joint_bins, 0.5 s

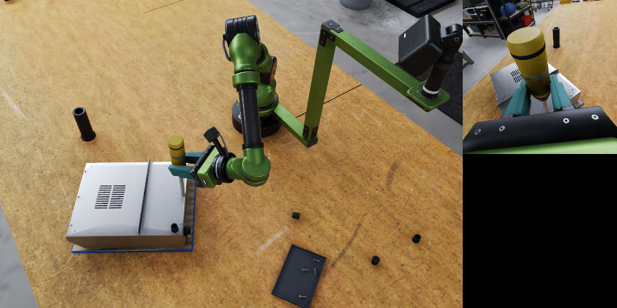R joints -36 34 21 96 -108 123 -84, 377 182 203, 46 -80 -40, -87 -50 0, 36. Camera 634 804 997, -36 -55 -75, -83 56 -1

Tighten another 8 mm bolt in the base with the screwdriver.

128 129 128 128 128 128 129 0
